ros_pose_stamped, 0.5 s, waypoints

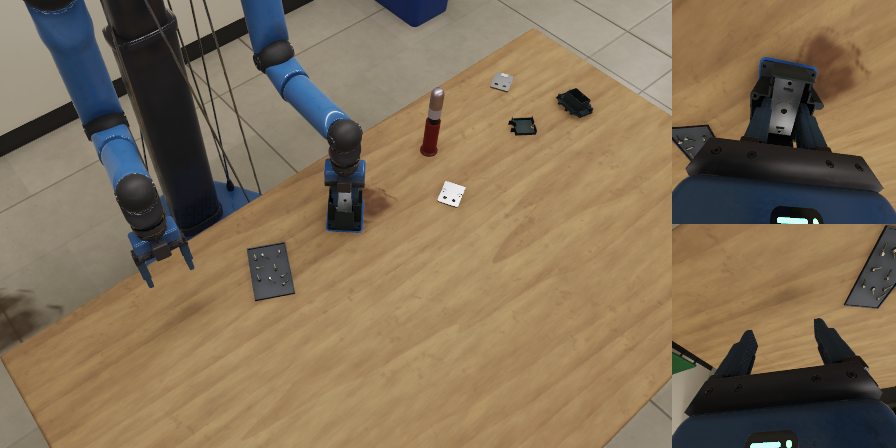R 444 -291 159, 21 -3 -98, 18 98 0, 80. L 478 170 67, 1 0 -100, 68 73 1, 35. Base. Camera 1246 -477 1359, -45 37 -81, 63 77 -1
right_pose: {position: {x: 0.4437, y: -0.2913, z: 0.1591}, orientation: {x: 0.088, y: 0.991, z: -0.008, w: 0.105}}
right_gripper: {position: 0.0805}
left_pose: {position: {x: 0.4779, y: 0.1703, z: 0.0675}, orientation: {x: 0.367, y: 0.930, z: 0.002, w: 0.004}}
left_gripper: {position: 0.0353}
base: {forward: 0.0000, left: 0.0000, turn_left: 0.000}

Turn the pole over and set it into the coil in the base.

right_pose: {position: {x: 0.4436, y: -0.2913, z: 0.1591}, orientation: {x: 0.088, y: 0.991, z: -0.008, w: 0.105}}
left_pose: {position: {x: 0.4779, y: 0.1699, z: 0.0617}, orientation: {x: 0.368, y: 0.930, z: 0.002, w: 0.004}}
left_gripper: {position: 0.0254}
